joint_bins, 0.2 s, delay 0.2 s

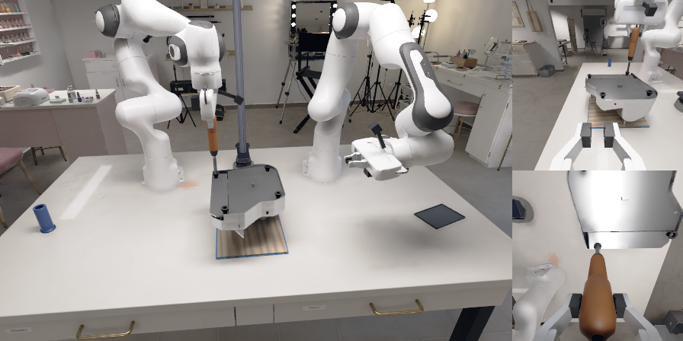R joints 34 -33 8 145 5 68 -52, 332 -105 370, 0 1 -100, 100 0 0, 35. L joints -50 7 32 137 69 93 36, 501 299 289, 0 -99 -11, -100 0 0, 14. Camera 1289 -27 695, -88 6 -47, 7 100 -2

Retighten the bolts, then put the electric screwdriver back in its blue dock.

128 128 128 128 128 128 128 79 128 128 128 128 128 128 128 44
